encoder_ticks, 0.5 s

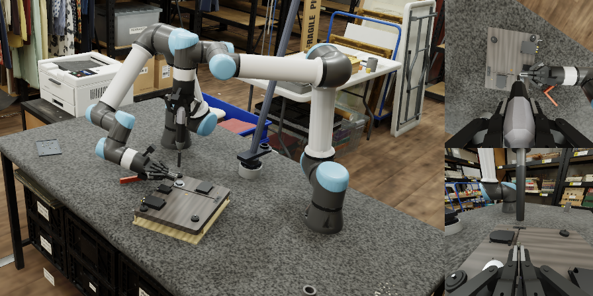R joints 4 26 112 74 29 24, 424 -47 116, -49 84 -23, 86 50 1, 2. L joints 38 7 81 89 90 68, 408 -21 359, 1 0 -100, 50 -87 0, 32. Camera 1482 1122 1032, -67 -59 -44, -69 72 9
2096,2339,3318,2895,2375,2324,2,2478,2128,2970,3056,3070,2817,32

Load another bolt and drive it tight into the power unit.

2105,2335,3326,2910,2364,2337,0,2478,2128,2968,3054,3070,2817,22
